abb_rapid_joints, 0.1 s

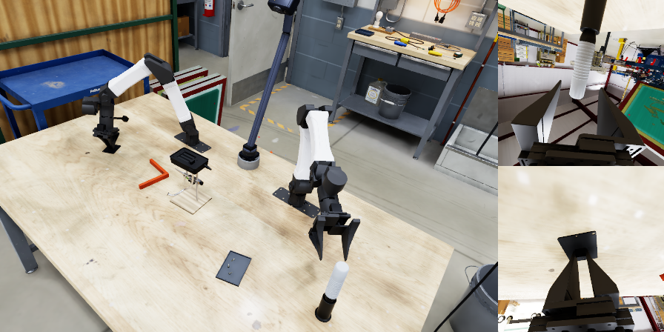R joints -37 20 104 48 72 -64, 360 -508 17, 30 16 -94, -47 88 0, 16. L joints -43 -16 136 -15 88 0, 367 578 186, 73 64 -25, -66 75 0, 66. Camera 1019 725 921, -65 -46 -60, -63 77 9
T_ROB_R: MoveAbsJ [-37.0,20.3,103.8,47.5,72.1,-63.9], vmax, fine, tool0;
T_ROB_R: g_MoveTo 16.5;
T_ROB_L: MoveAbsJ [-42.8,-16.2,135.6,-14.7,88.4,-0.2], vmax, fine, tool0;
T_ROB_L: g_MoveTo 66.0;

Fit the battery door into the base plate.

T_ROB_R: MoveAbsJ [-37.0,20.1,103.3,48.5,72.1,-63.7], vmax, fine, tool0;
T_ROB_R: g_MoveTo 11.6;
